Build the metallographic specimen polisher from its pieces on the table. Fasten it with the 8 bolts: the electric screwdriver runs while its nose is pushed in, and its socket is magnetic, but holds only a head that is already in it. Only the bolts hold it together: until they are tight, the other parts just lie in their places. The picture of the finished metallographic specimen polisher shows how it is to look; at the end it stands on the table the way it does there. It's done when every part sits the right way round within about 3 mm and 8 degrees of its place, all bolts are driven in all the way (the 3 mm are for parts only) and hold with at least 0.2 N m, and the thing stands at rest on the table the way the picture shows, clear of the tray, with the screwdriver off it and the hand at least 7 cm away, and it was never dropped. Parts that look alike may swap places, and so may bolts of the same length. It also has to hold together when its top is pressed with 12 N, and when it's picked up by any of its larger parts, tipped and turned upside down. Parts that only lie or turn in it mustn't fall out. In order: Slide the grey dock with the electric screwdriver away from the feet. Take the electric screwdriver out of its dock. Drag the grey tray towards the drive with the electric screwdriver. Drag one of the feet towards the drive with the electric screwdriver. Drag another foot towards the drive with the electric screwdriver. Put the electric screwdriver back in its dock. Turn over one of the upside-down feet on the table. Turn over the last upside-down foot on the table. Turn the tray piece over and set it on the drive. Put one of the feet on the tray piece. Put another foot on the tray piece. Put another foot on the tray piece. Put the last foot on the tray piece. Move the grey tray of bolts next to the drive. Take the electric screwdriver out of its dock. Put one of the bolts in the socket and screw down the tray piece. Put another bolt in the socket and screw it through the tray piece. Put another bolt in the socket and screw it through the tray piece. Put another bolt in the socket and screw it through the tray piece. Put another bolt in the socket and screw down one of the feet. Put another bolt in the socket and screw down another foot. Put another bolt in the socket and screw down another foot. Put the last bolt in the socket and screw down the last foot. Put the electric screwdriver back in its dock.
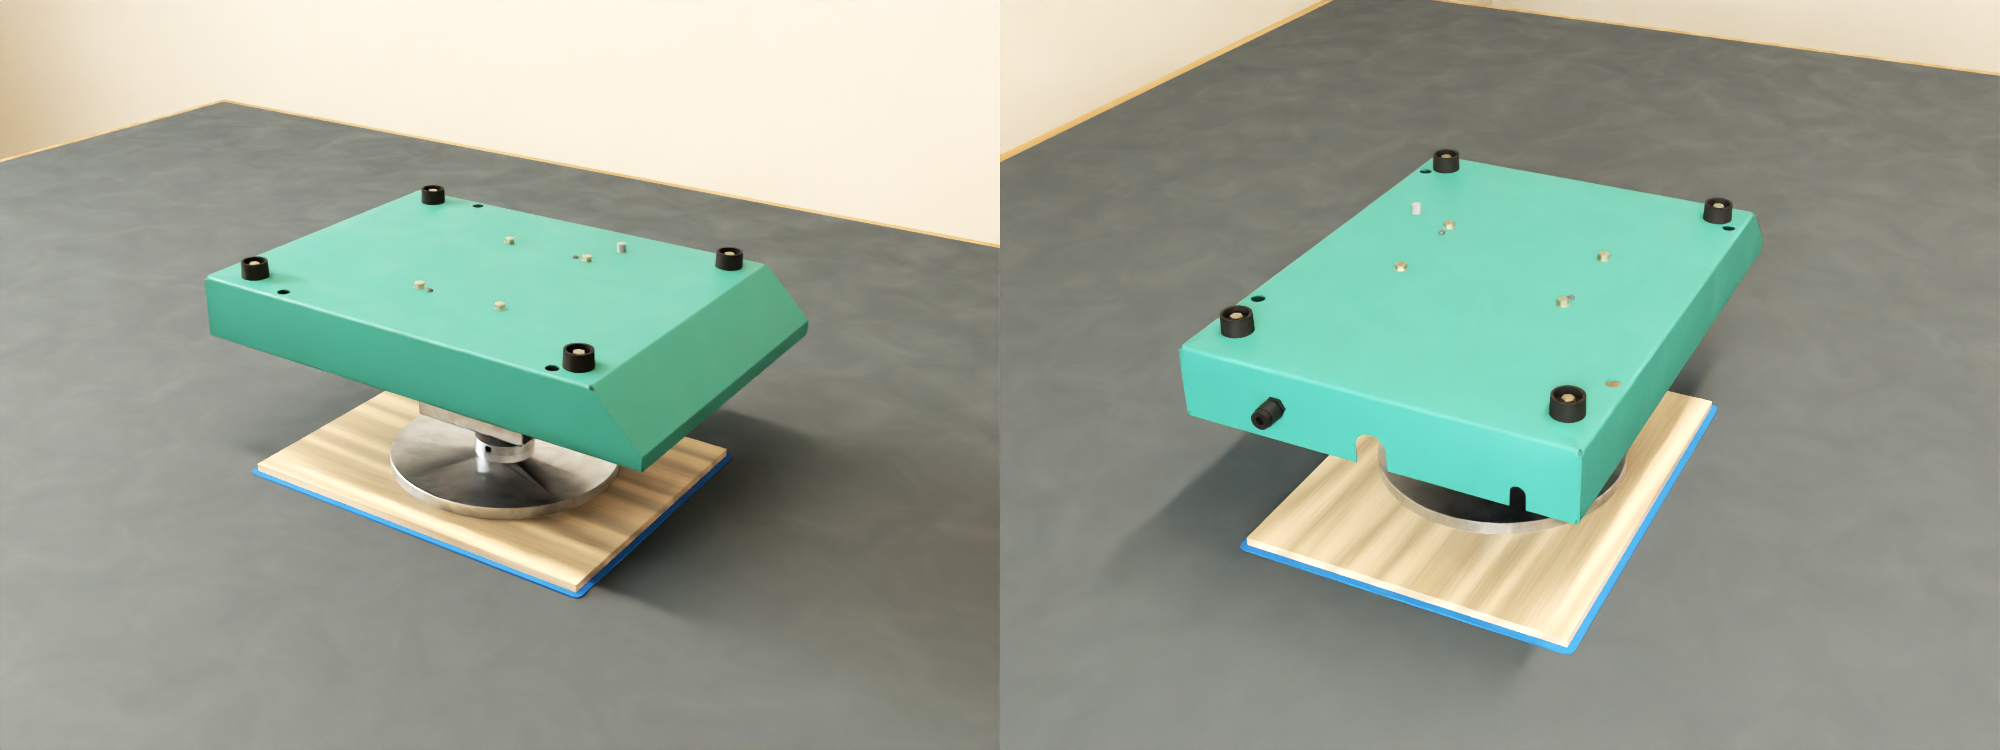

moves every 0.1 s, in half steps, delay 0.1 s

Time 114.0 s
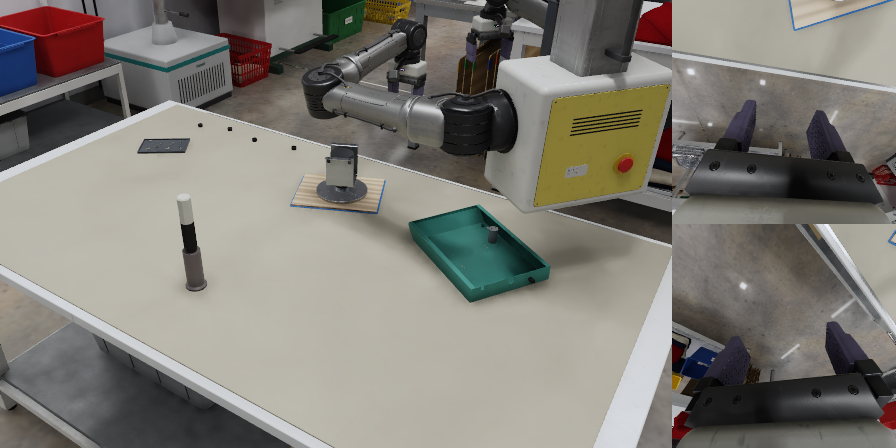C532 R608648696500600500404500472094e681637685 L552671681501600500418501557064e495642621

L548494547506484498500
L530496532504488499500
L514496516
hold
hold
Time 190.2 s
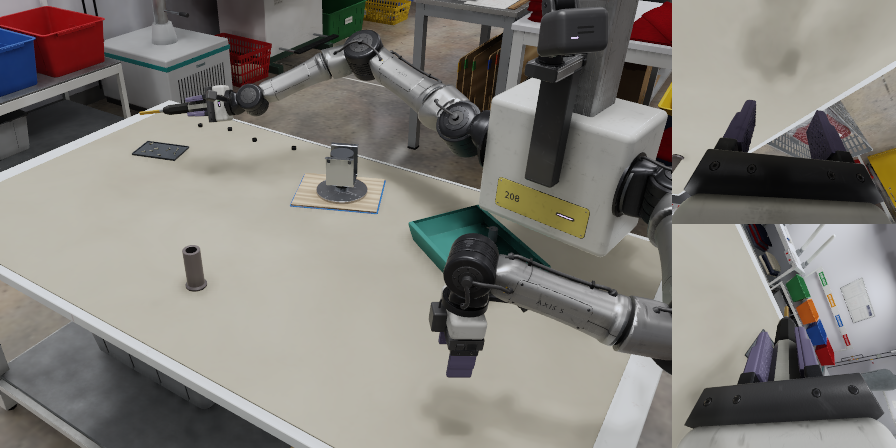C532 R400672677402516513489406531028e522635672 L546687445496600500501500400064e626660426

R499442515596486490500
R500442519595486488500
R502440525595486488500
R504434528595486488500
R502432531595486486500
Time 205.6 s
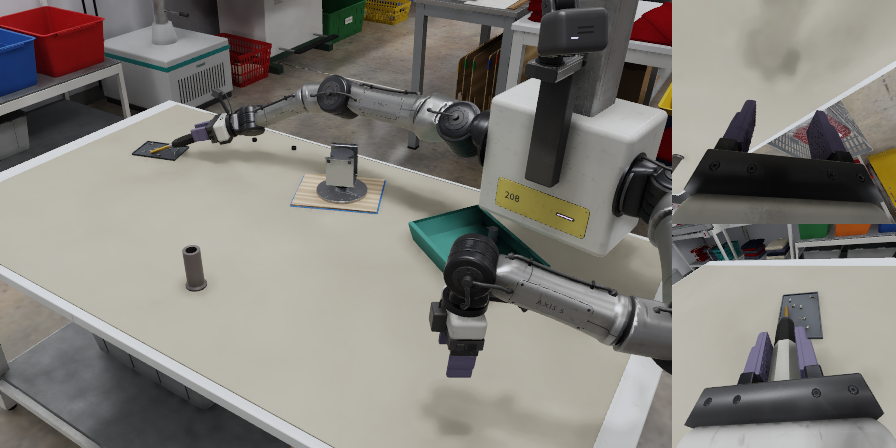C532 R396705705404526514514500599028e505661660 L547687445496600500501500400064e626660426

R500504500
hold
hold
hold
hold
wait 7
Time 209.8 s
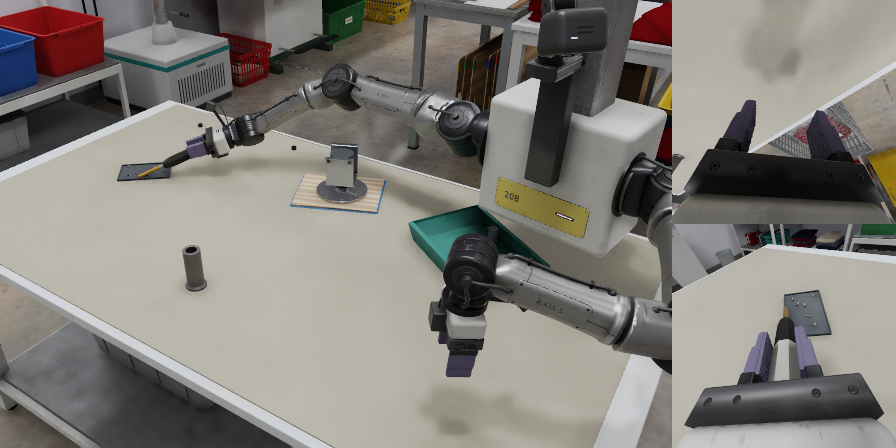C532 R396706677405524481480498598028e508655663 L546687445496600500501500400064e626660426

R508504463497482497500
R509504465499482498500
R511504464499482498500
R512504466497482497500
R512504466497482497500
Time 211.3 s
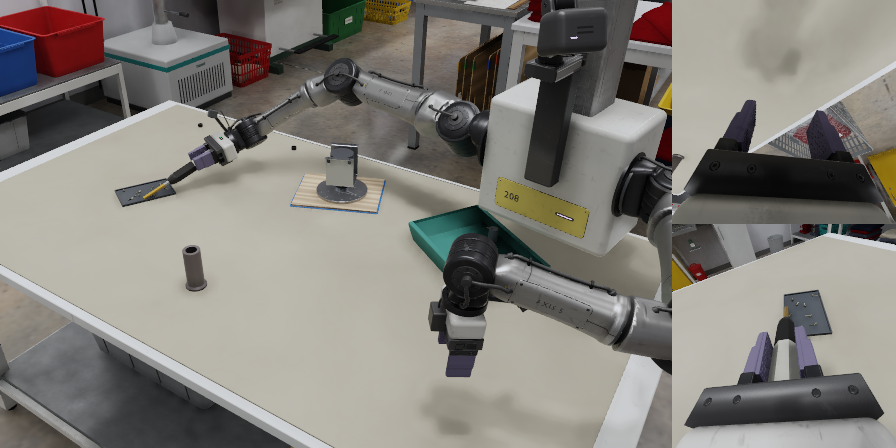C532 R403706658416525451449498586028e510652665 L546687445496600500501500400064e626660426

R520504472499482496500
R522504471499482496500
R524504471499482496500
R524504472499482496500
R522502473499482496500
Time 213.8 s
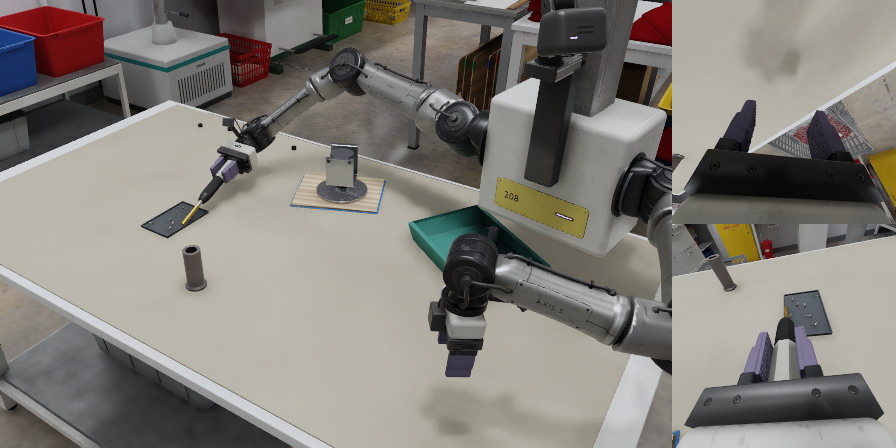C532 R423706637448525418415498553028e514646668 L546687445496600500501500400064e626660426

R505504496
R498504501
R493502505
R490500508501496497500
R486500509
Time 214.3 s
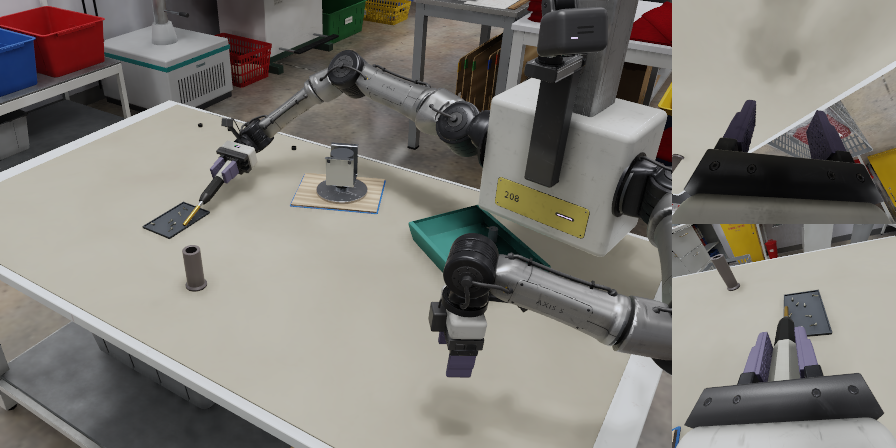C532 R423706637451524416414499550028e512648667 L546687445496600500501500400064e626660426

R484500510
R486498509
R489496510
R492486507
R494472502
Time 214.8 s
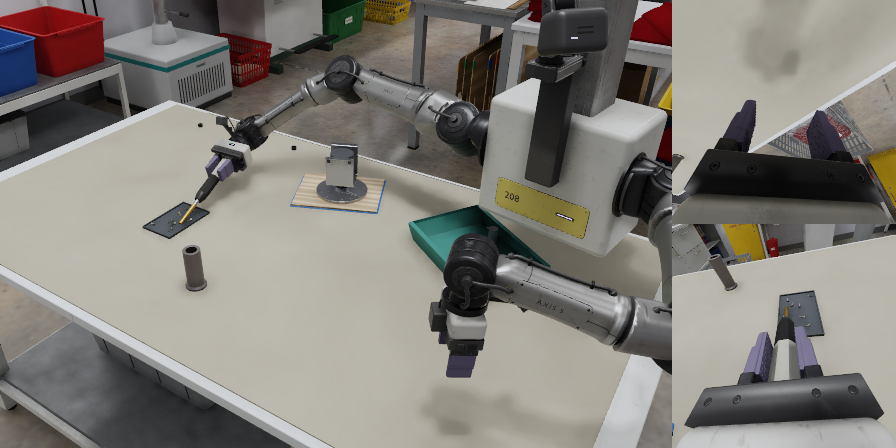C532 R420706639452525416413499549028e510651665 L546687445496600500501500400064e626660426

R496464501
R499466503
R501476502
R500490500498500501500
hold
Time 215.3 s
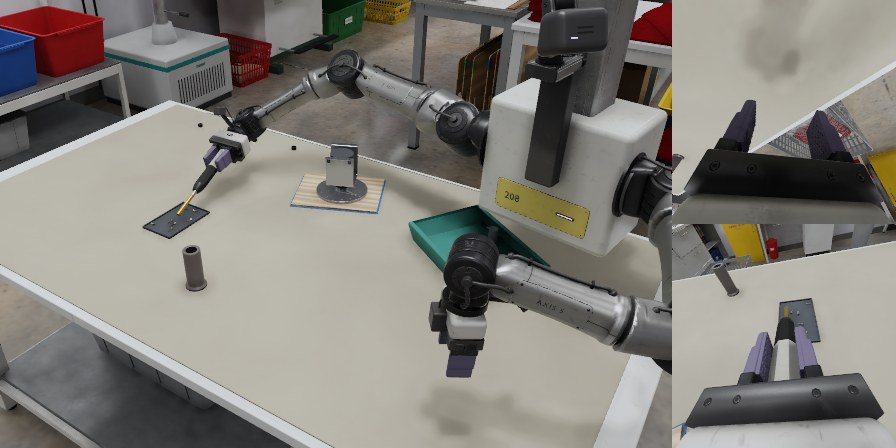C532 R419699640452526416413499550028e512647666 L546687445496600500501500400064e626660426

hold
hold
hold
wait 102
R498492501
R498484501
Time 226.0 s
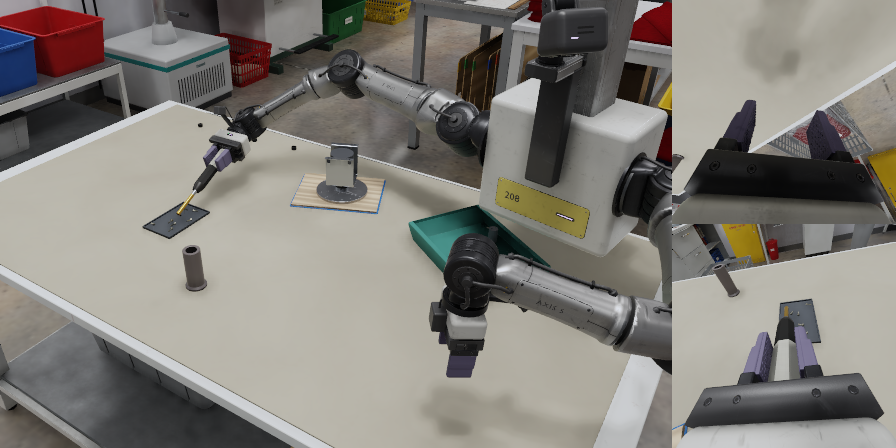C532 R419699640452526416413499550028e512647666 L547687445496600500501500400064e626660426

R498480501
R498480501
hold
R500494500
hold
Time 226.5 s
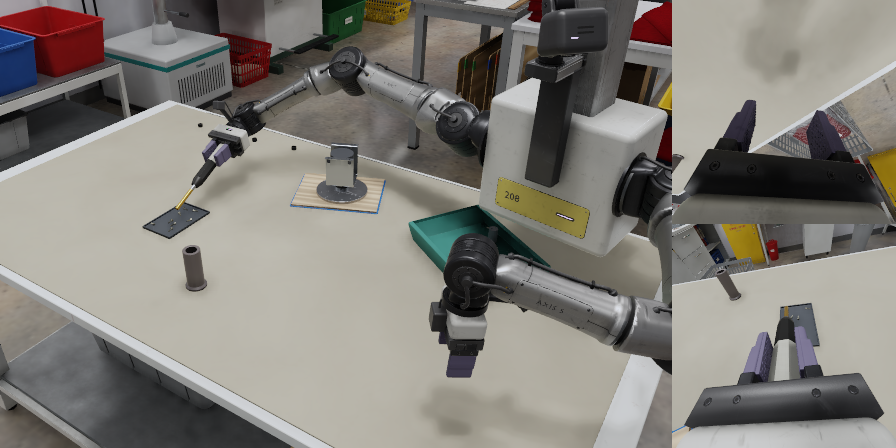C532 R419695640452526416413499550028e513645667 L546687445496600500501500400064e626660426

hold
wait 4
B496499500
B486498500
B472495500
B458492500
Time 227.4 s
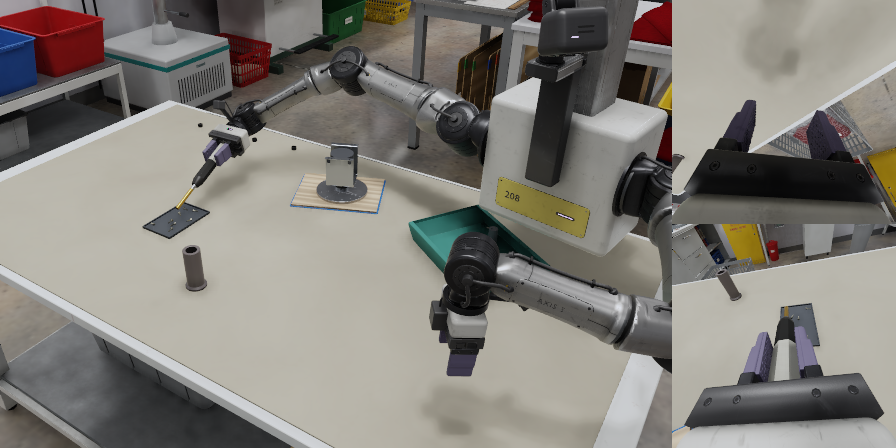C532 R419695640452525416413499550028e514645669 L547687446496600500501500400064e628660428

B447491500
B442491500
B441490500
B445490500
B454492500
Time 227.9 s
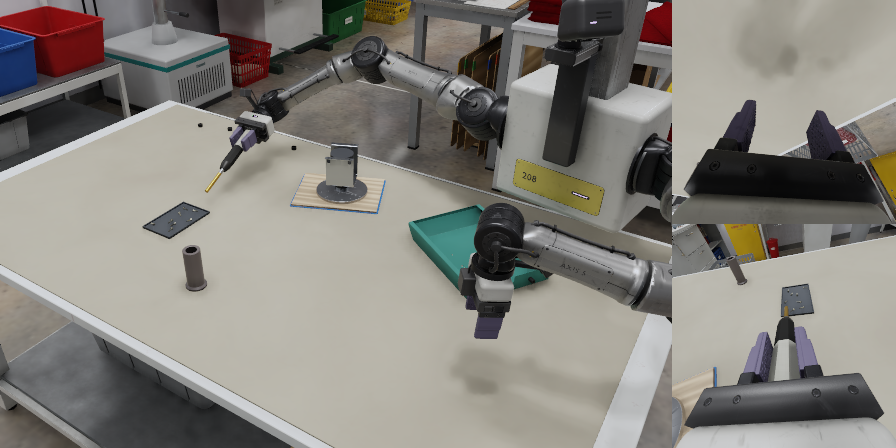C532 R436695664452526416413499550028e530645691 L564687469496600500501500400064e643660451

B466495500
B481497500
hold
hold
hold
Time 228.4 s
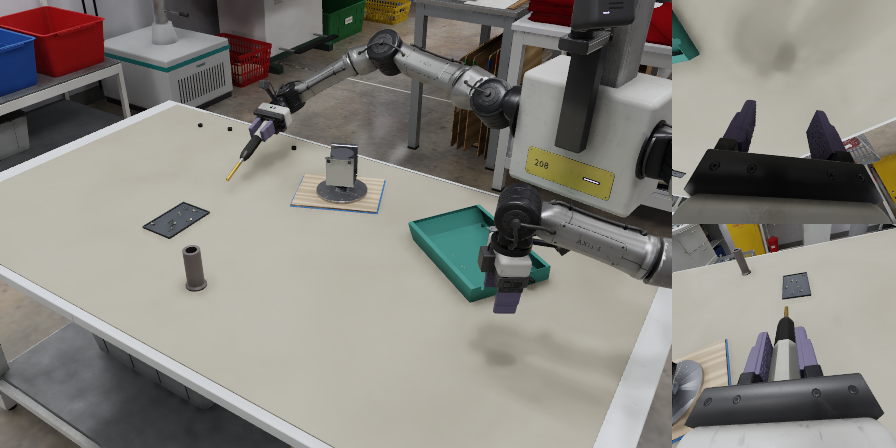C532 R445695678452526416413499550028e539645704 L573688483496600500501500400064e652660464

hold
hold
hold
R498498501
hold
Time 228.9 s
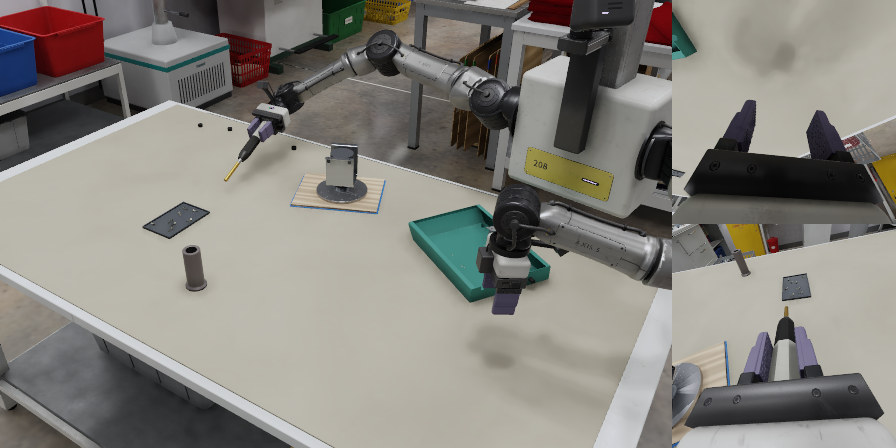C532 R445695677452526416413499550028e539645704 L572687482496600500501500400064e652660463

hold
hold
hold
hold
hold
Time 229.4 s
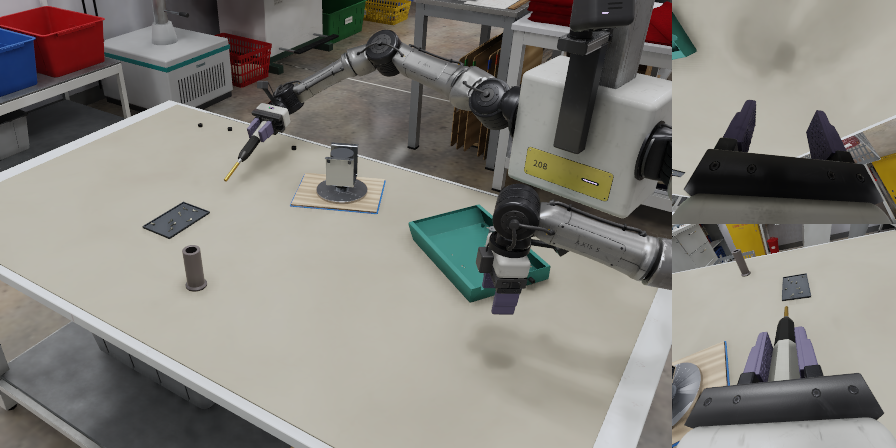C532 R444695677452526416413499550028e539645704 L572687482496600500501500400064e652660463

hold
hold
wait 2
R502500512500506500500
R503500527498512501500
R508500548498522501500
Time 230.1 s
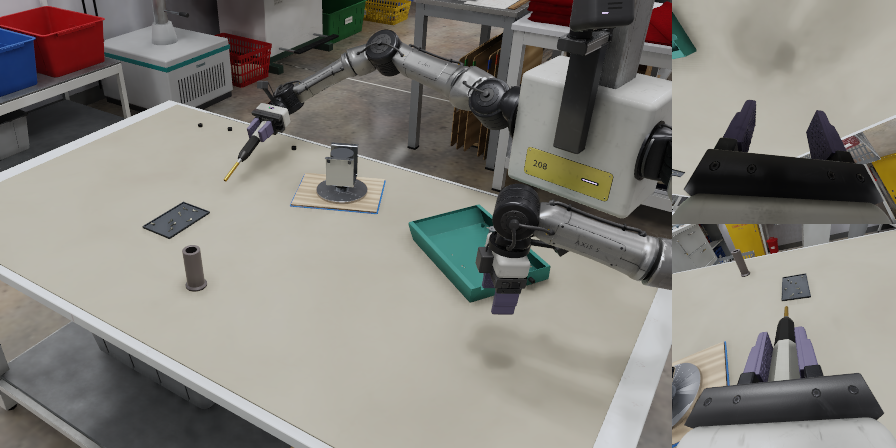C532 R444695678451526417414499551028e539645704 L572687482496600500501500400064e652660463

R511500568500532500500
R514500588500542500500
R512502602499548503500
R506502608499554503500
R501504612500560500500
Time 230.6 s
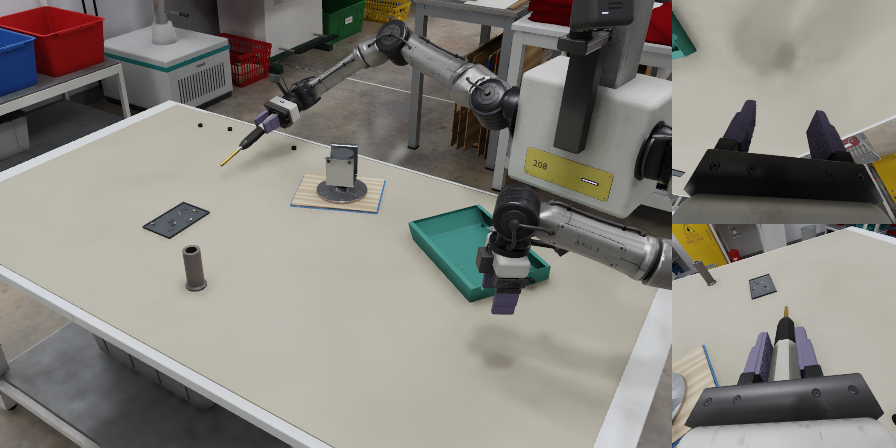C532 R447696697427525436434499575028e548639710 L572687482496600500501500400064e652660463

R493504613500564500500
R484502613501564502500
R477502603499560503500
R472504590498554501500
R469504574498546501500e494544502
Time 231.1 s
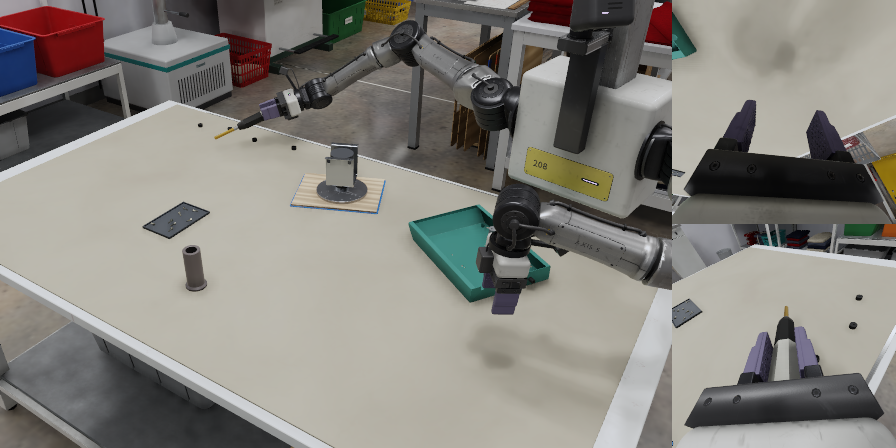C532 R444697726404524486485499599028e557644716 L572687482496600500501500400064e652660463

R472500554500534500500e475514488
R473498539501524502500e455484473
R473496533501520502500e443472465
R475496532501520502500e442476461
R477502531501520502500e446490461
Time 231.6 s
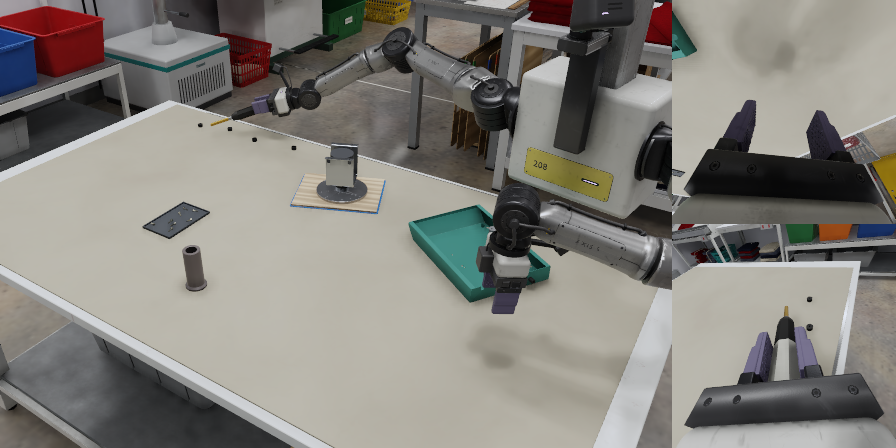C532 R438698741404524515515500599028e550645712 L572687482496600500501500400064e652659463

R477502531501520502500
R477498531501520502500
R476502528501518502500
R474502528501518502500
R479506524501514502500
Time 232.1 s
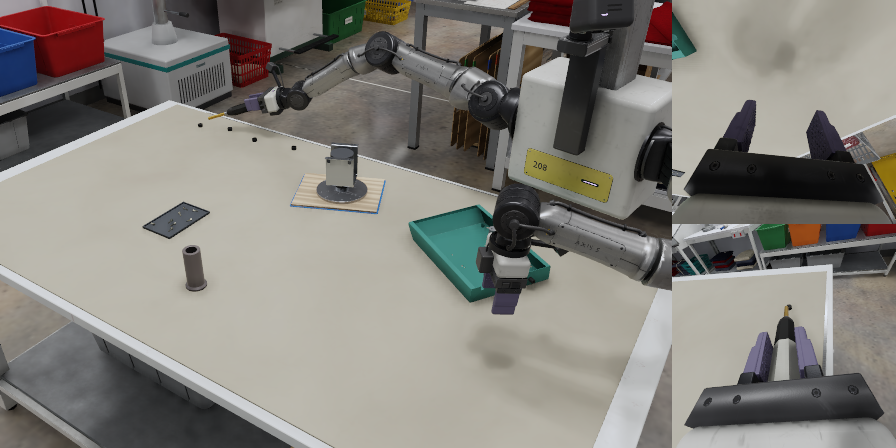C532 R432699749408524532532500595028e538646703 L572687482496600500501500400064e652660463

R490514514501508502500
R498516505501504502500e485514488
hold
hold
hold
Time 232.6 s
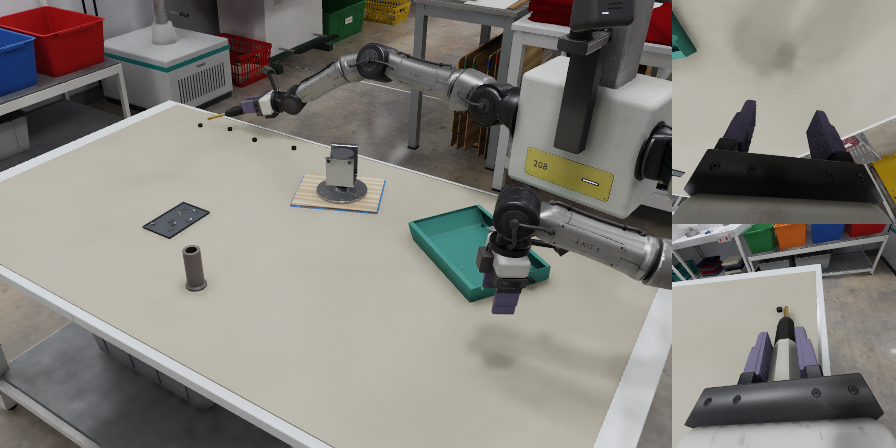C532 R430702752411524538539500592028e532650699 L572687482496600500501500400064e652660463

hold
hold
hold
hold
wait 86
R491500503
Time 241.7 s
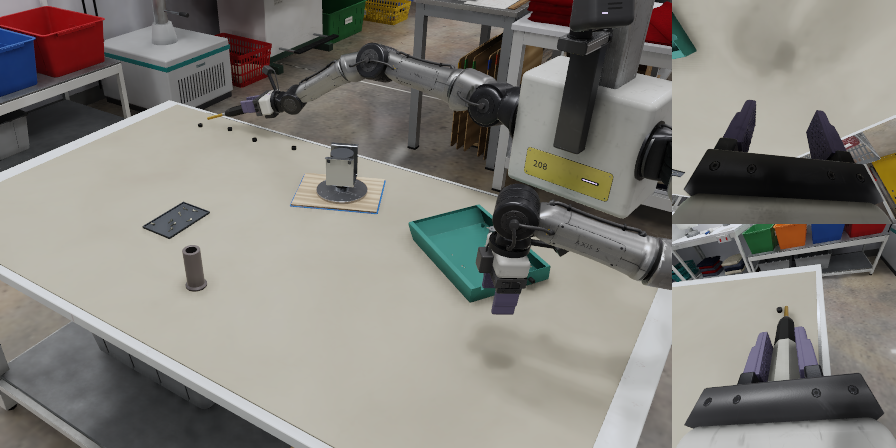C532 R429702752411524538539500592028e532650699 L572687482496600500501500400064e652660463

R482504508
R474506509
R472504510
R478506510501500502500
R488510508
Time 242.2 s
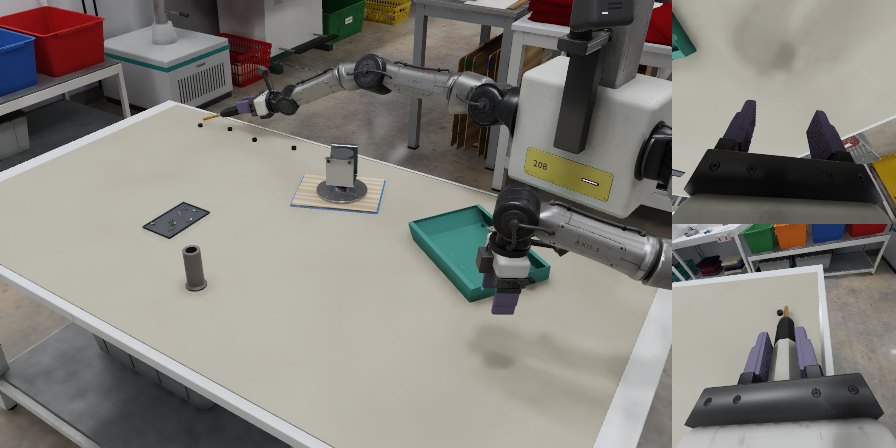C532 R425703754411524538539500592028e530660697 L572687482496600500501500400064e652660463

R496514506
R496514501
R494508496
R492504490
R491500486501496502500
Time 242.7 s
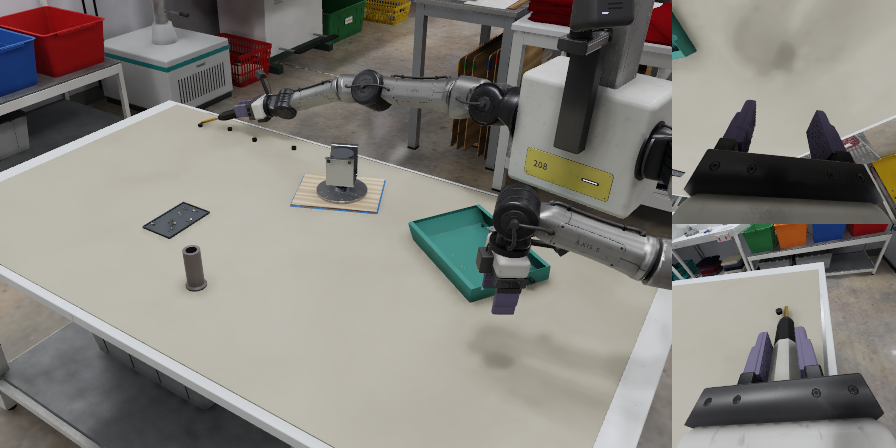C532 R423707754411524538539500592028e529669694 L572687482496600500501500400064e652660463

R492500482501492502500
R490500478501488502500
R489500474500484500500
R486500471500482500500
R487498469500482500500
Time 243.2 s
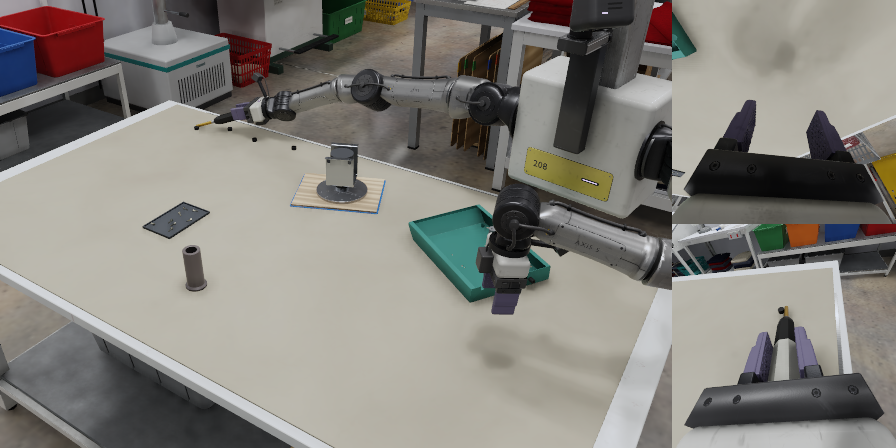C532 R421707749408523531532500595028e529669693 L572687482496600500501500400064e652660463

R489498470500482500500
R491498469498482501500
R491498469501482502500
R492498471500482500500
R492498471500482500500
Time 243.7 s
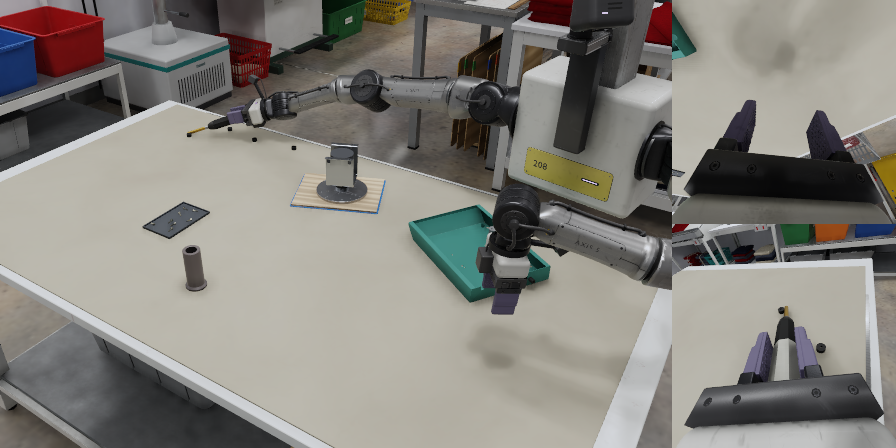C532 R418707740404523515516500599028e528669693 L572687482496600500501500400064e652660463

R493498468500482500500
R495500468501482502500
R497500467500482500500
R500500468500484500500
R502498470500484500500
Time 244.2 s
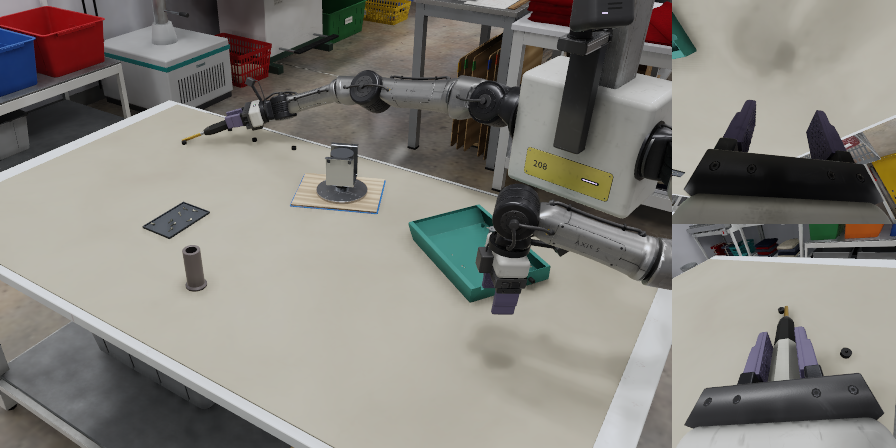C532 R417707732403523499499500600028e528669692 L572687482496600500501500400064e652660463

R502498470500482500500
R500498468500482500500
R499500466498482501500
R503500465500482500500
R505500466500482500500
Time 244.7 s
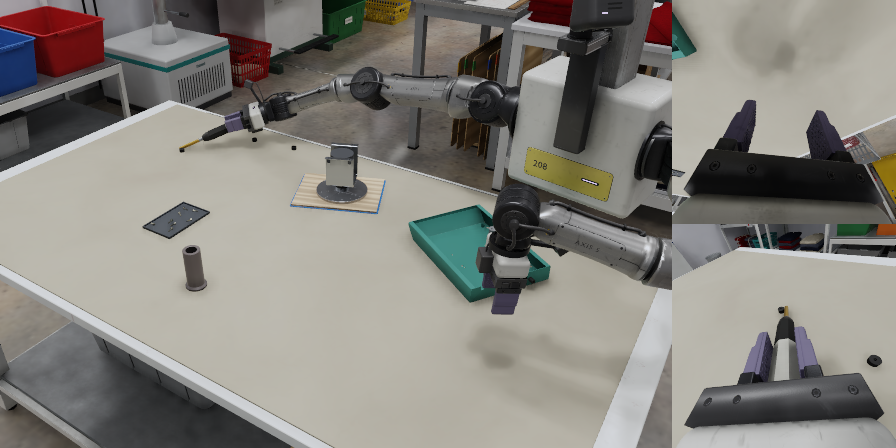C532 R417707724404523484484500599028e528667693 L572687482496600500501500400064e652660463

R506500468500482500500
R508498468500482500500
R510498467500482500500
R508498470500482500500
R507500472500482500500
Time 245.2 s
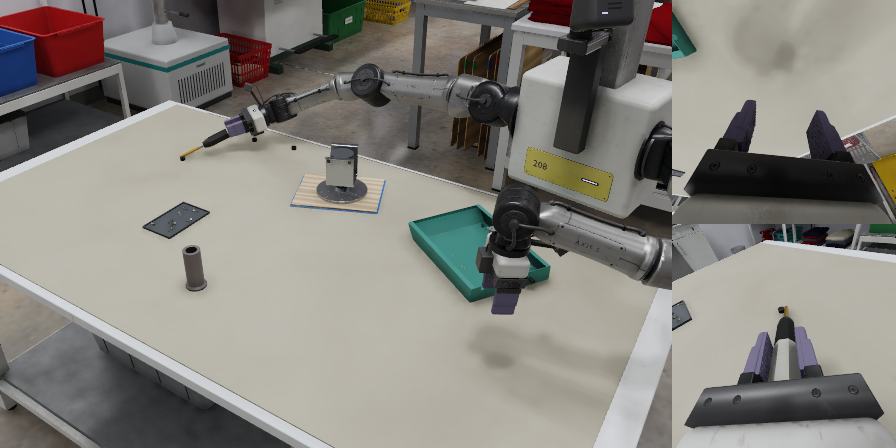C532 R419707715408523469468500595028e529665694 L572687482496600500501500400064e652660463

R509500471500482500500
R512500468500482500500
R515500469500482500500
R515500469500482500500
R514498472499482498500
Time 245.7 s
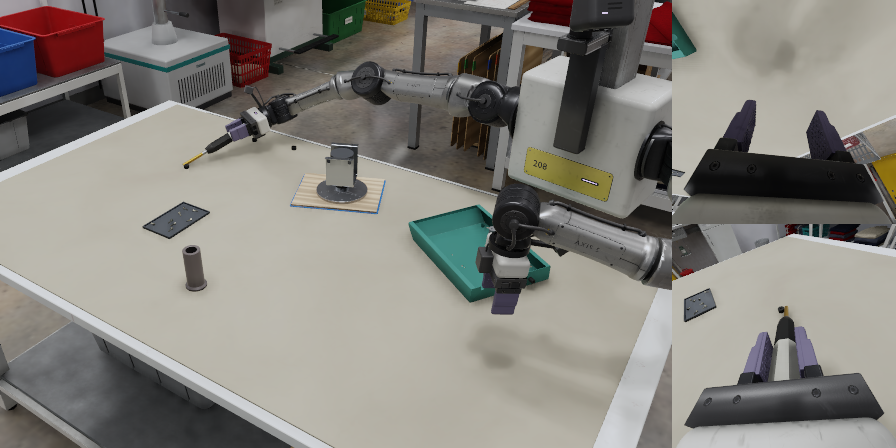C532 R422707707414523454453500588028e529664695 L572687482496600500501500400064e652660463

R515496471499482498500
R517498471500482500500
R517498471500482500500
R516498473500482500500
R517498475500482500500
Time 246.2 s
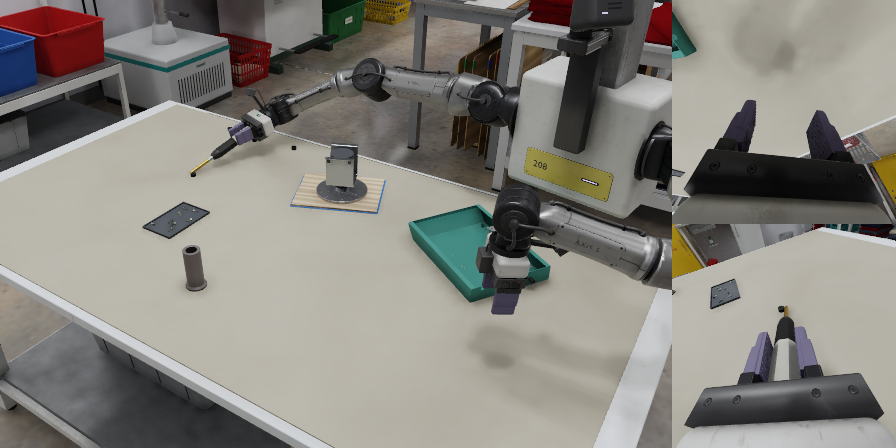C532 R426707699423523441439500580028e530662695 L572687482496600500501500400064e652660463

R519500476500482500500
R521500476500482500500
R522502478500482500500
R522500478500482500500
R522500478500482500500
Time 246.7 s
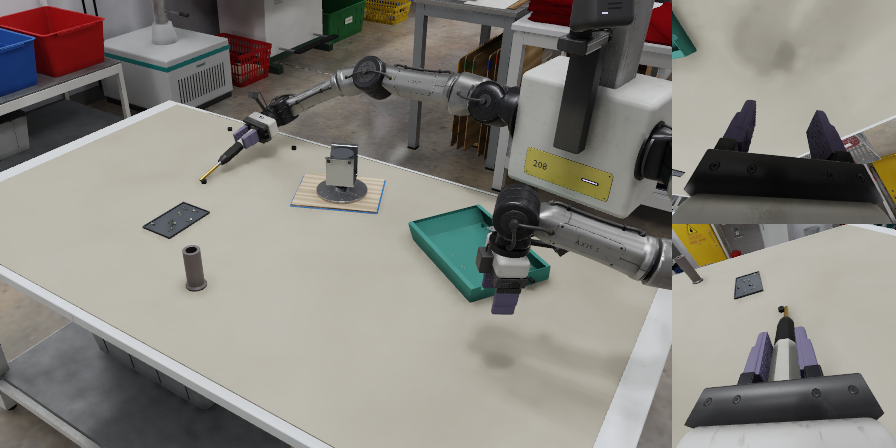C532 R431707693433523429427500569028e530660696 L572687482496600500501500400064e652660463

R522498478502482499500
R524498477502482499500
R526498478500482500500
R527500480500482500500
R526500483500482500500
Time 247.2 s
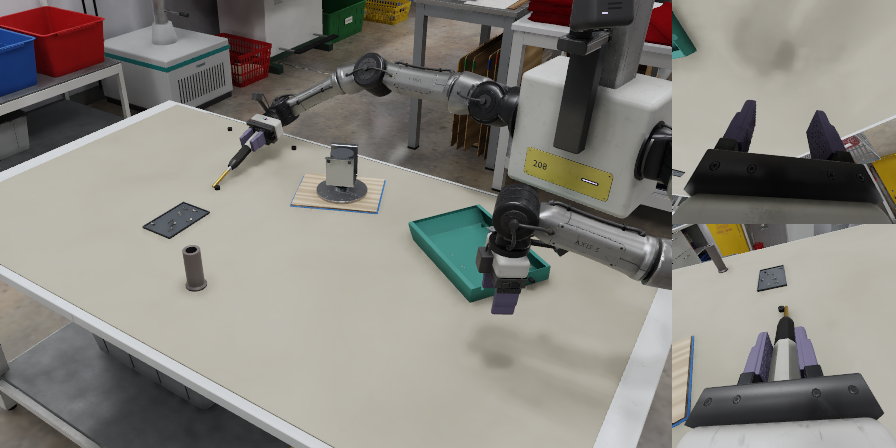C532 R437707686445524420417499556028e530658697 L572687482496600500501500400064e652660463

R522498484500482500500
R521498486500484500500
R515500488500488500500
R510500492500492500500
R504500494
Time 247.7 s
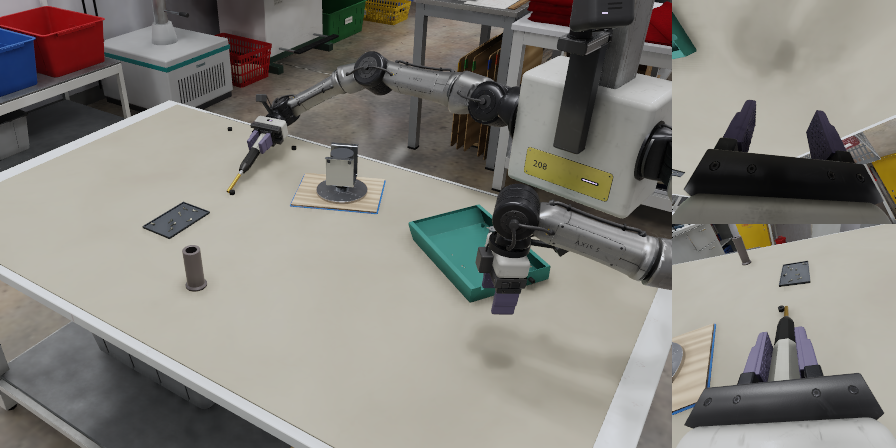C532 R443707682457524413410499544028e531658697 L572687482496600500501500400064e652660463

hold
R499494503
R498486507
R505478520
R511476530
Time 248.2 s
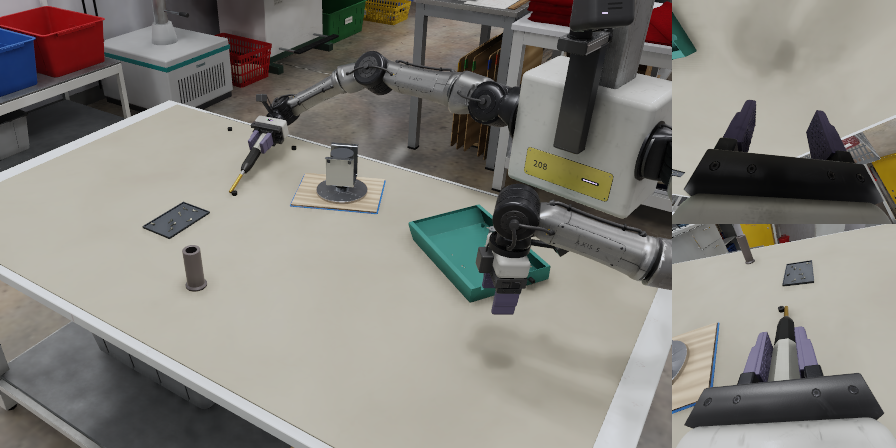C532 R444706682459524412409500542028e531657697 L572687482496600500501500400064e652660463

R513480531
R511484526
R507490514
hold
hold
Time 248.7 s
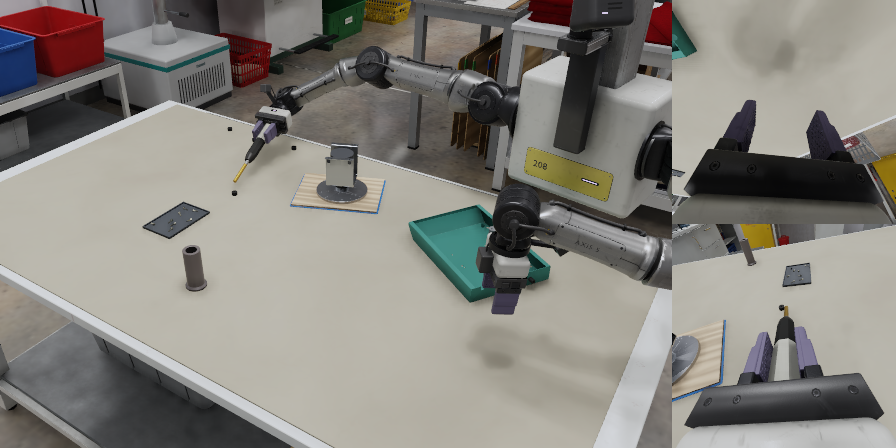C532 R447702689459524412409499542028e532654698 L572687482496600500501500400064e652660463

hold
R498498501497500499500
hold
hold
hold
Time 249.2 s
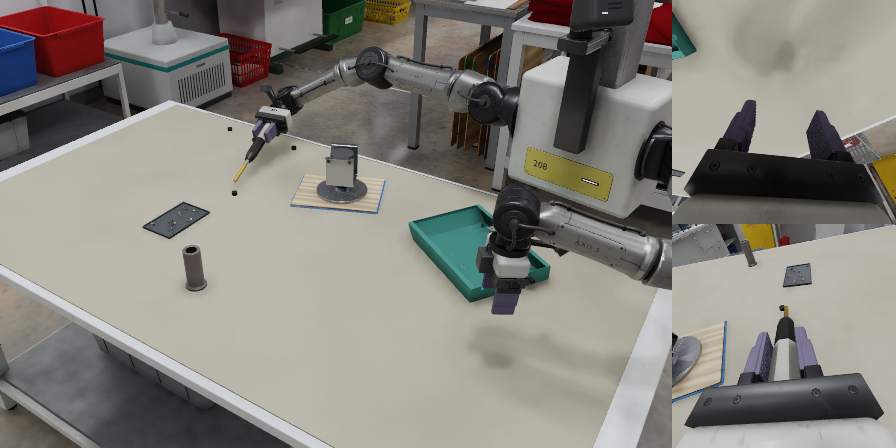C532 R447702689459524412409500542028e532654698 L572687482496600500501500400064e652660463

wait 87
R501498502
R505496515500506500500
R511492530500512500500
R515484554500518500500e521468518
R519478574498524501500
R522472588499532503500
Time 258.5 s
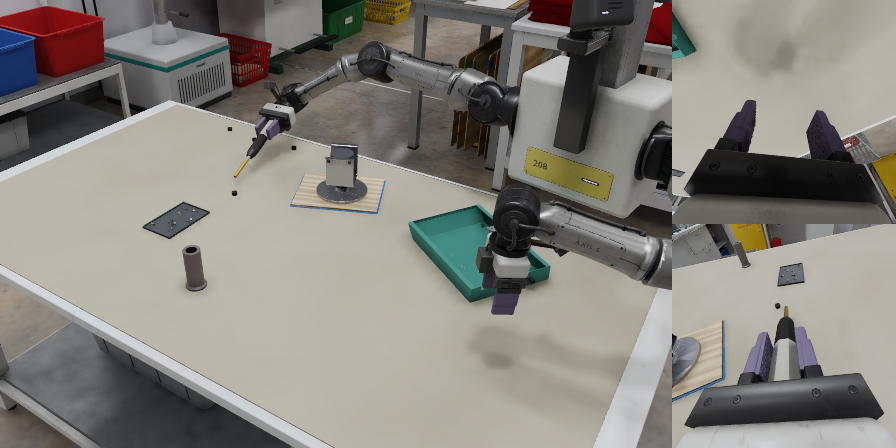C532 R449700695452524415413501549028e534650700 L572687482496600500501500400064e652659463

R525476595500538500500
R522470600500540500500
R520470601500540500500
R518472600500542500500e525468510
R515478598500544500500
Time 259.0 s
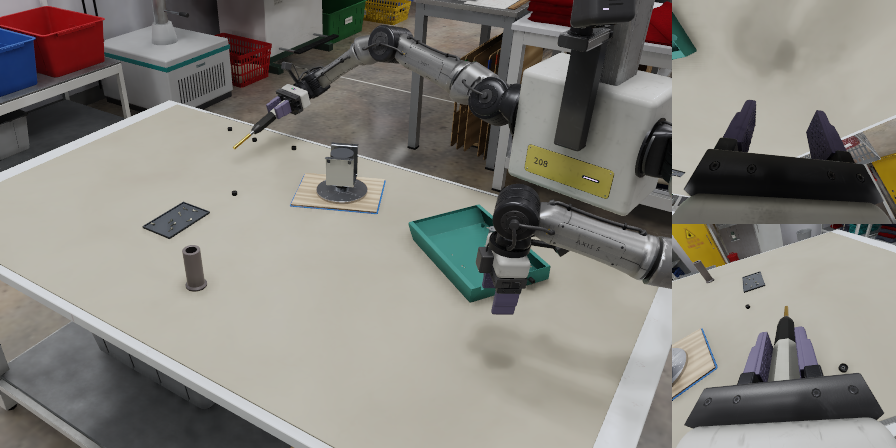C532 R454693720427524436434500575028e542639706 L572687482496600500501500400064e652659463

R512492602500548500500
R511504604500550500500
R507526599500550500500
R500536591500548500500
R492540581498542501500
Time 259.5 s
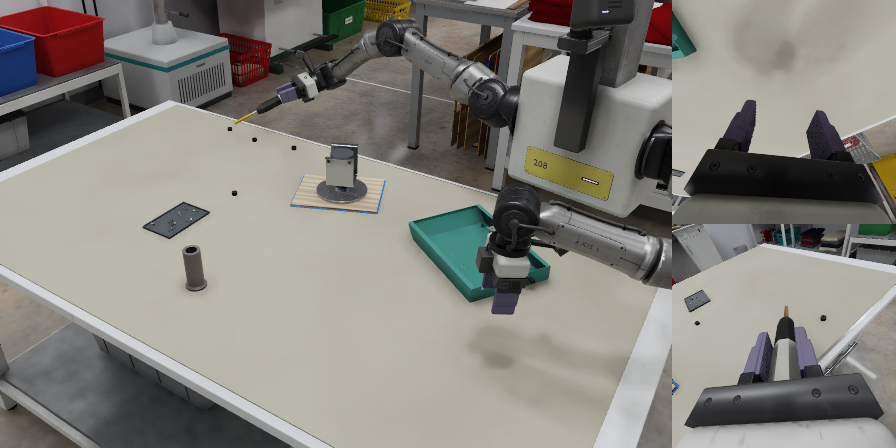C532 R458693747407524473472500596028e547637709 L572687482496600500501500400064e652659463

R489534567501532502500
R492532539501518502500
R496524514500508500500
R496514501
hold
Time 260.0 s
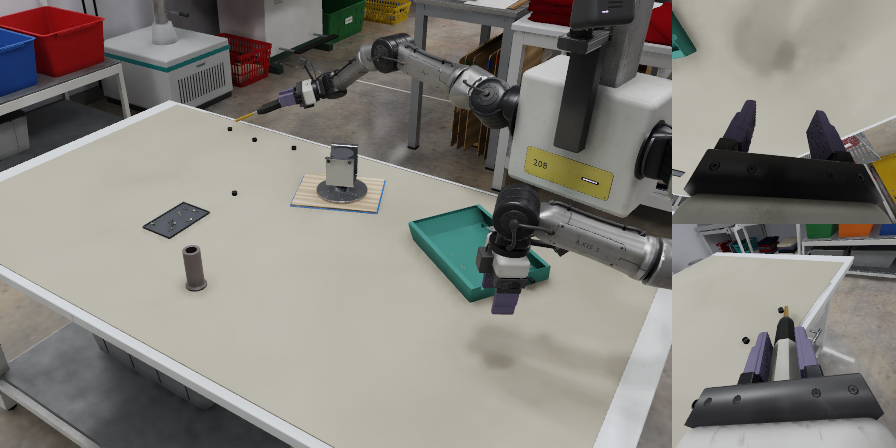C532 R457702762403524496496501600028e543647708 L572687482496600500501500400064e652659463

R497500499
hold
R499498498501500502500
hold
hold
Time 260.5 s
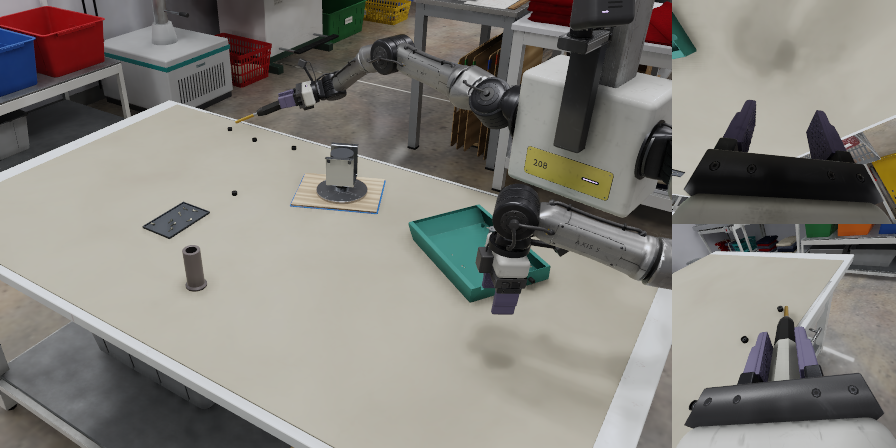C532 R456703761403524497497500600028e543647708 L572687482496600500501500400064e652659463

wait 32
R498498501
R491500503
R480500503
R469502502
R467504503
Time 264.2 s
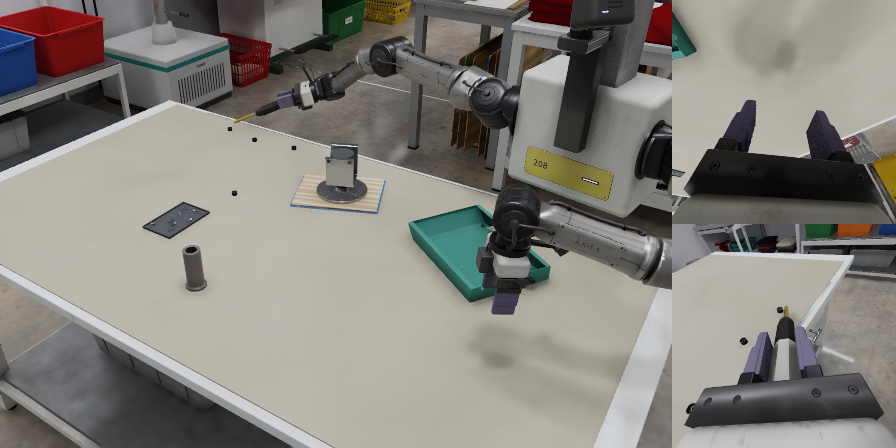C532 R455703762403524497496500600028e542650707 L572687482496600500501500400064e652659463

R475506500
R485508501
R494510502
R497512499
R501508496
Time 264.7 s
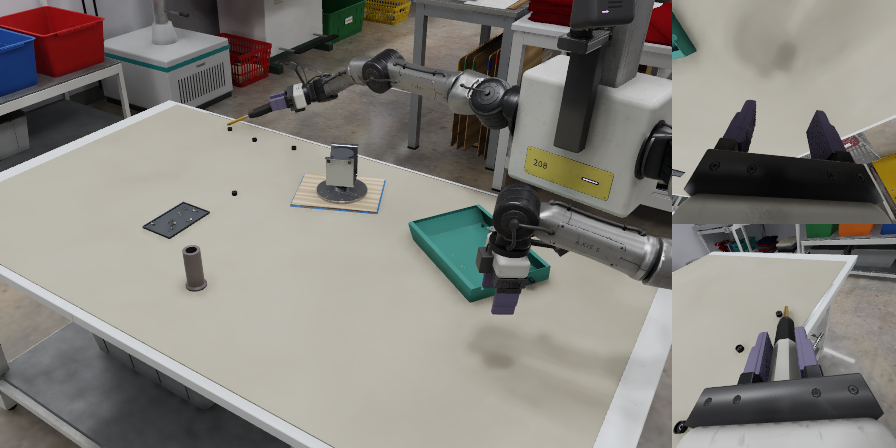C532 R449705762403524497496500600028e537659703 L572687482496600500501500400064e652659463

R500504489
R501500485501496502500e504480505
R500500477501492502500
R500500470500490500500
R499498466500488500500e501484502
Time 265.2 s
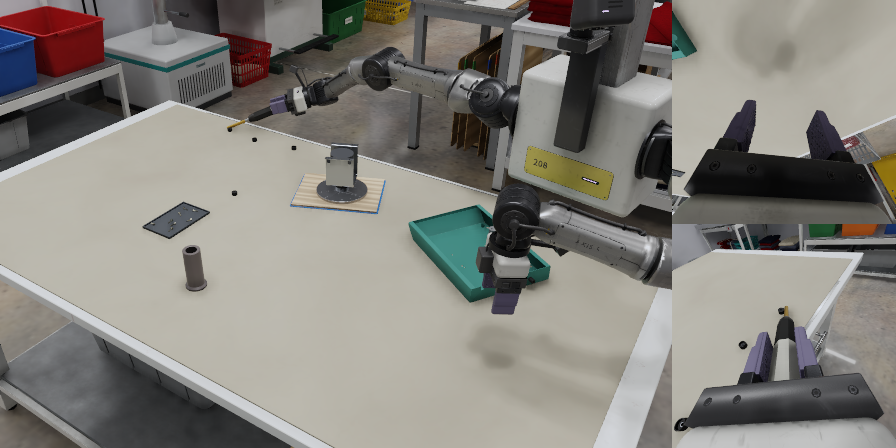C532 R450707758403524494494500600028e537656703 L572687482496600500501500400064e652659463

R501498468501486502500 Le500502500
R503498465501486502500e503486501
R503498465498486501500
R505496466500486500500
R505496465500484500500
